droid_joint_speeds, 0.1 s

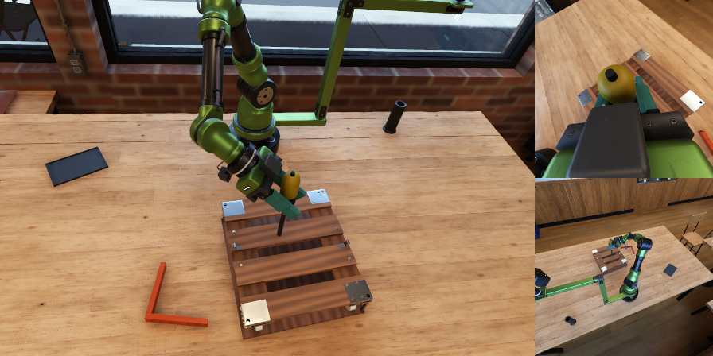R joints 63 20 49 112 31 67 -129, 416 35 225, 33 75 -57, 92 -40 -1, 40. Camera 837 -120 778, -66 14 -74, 12 99 8

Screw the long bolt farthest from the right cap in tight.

[-0.09, -0.10, -0.68, -0.05, -0.04, 0.47, -0.43, 0.75]
